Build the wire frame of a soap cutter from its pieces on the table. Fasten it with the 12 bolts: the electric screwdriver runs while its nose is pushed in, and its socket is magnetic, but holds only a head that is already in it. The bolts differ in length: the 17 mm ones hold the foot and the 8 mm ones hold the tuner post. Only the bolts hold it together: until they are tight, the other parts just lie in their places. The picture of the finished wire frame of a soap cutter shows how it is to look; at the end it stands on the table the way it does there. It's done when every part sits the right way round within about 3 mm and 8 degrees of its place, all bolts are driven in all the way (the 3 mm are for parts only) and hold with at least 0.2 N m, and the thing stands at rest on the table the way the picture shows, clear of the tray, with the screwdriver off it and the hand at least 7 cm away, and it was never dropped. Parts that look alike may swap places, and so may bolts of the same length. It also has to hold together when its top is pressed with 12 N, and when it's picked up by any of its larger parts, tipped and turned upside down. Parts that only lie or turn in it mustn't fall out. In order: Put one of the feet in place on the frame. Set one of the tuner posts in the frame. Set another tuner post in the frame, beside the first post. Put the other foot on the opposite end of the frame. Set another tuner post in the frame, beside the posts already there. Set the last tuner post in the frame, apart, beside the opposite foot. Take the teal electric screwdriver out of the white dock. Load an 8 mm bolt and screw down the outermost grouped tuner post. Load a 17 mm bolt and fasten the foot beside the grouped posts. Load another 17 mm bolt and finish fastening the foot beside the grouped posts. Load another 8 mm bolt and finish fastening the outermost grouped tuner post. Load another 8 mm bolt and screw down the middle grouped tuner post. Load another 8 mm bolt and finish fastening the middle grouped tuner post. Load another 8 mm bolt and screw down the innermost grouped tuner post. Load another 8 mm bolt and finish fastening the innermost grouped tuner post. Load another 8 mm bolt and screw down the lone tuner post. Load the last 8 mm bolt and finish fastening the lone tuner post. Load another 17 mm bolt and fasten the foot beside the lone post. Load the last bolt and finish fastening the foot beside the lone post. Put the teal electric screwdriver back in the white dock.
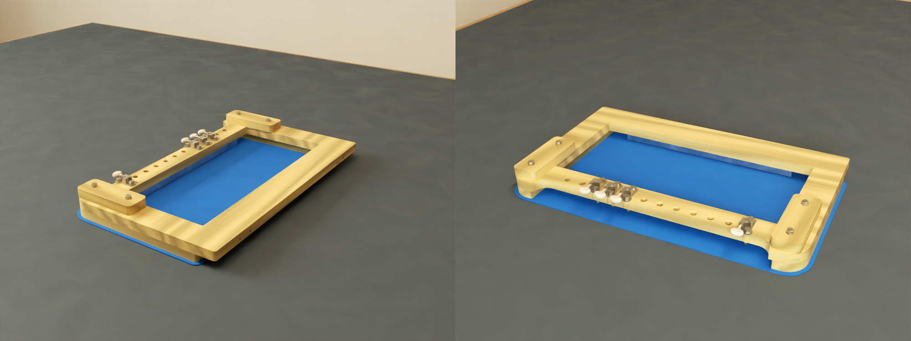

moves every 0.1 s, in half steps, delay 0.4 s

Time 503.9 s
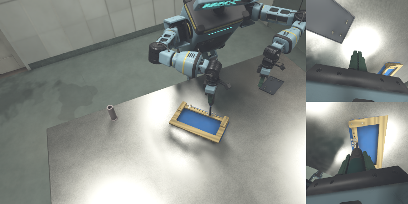C549 R551760470501600499460500408036e483702508 L629786512477594474465467412002e698721579

L387476480527474557500
L384480479527476553500
L388486478524482545500
L404496478518490530500
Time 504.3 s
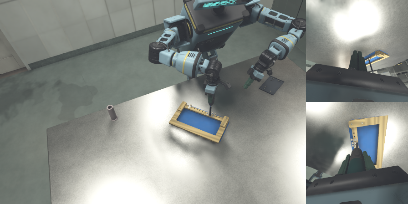C549 R551761471501600499460500408036e483701508 L605782507444580476502473404002e693731573

L425502481510494515500e451516466
L450506488503496506500
L471504494
L488504498
